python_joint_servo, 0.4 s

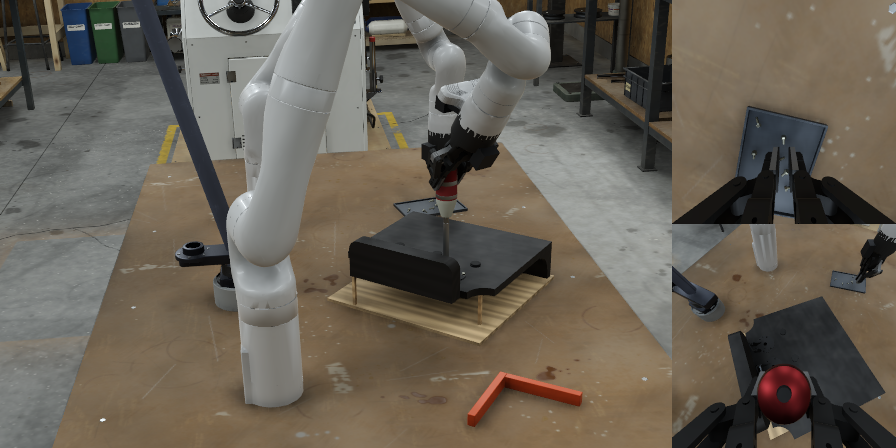R joints 14 20 5 102 -36 75 -56, 380 -103 263, -27 50 -82, 88 47 -1, 37. L joints -10 37 1 113 -1 31 -15, 465 403 43, 0 0 -100, 44 -90 0, 10. Camera 100 -1606 814, 5 92 -38, 100 -7 -4
right.servo_j([0.238, 0.348, 0.089, 1.779, -0.625, 1.311, -0.975])
right.gripper.move(0.037)
left.servo_j([-0.167, 0.643, 0.018, 1.965, -0.016, 0.536, -0.260])
left.gripper.move(0.010)

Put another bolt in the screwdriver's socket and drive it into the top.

right.servo_j([0.237, 0.350, 0.089, 1.784, -0.626, 1.306, -0.970])
right.gripper.move(0.027)
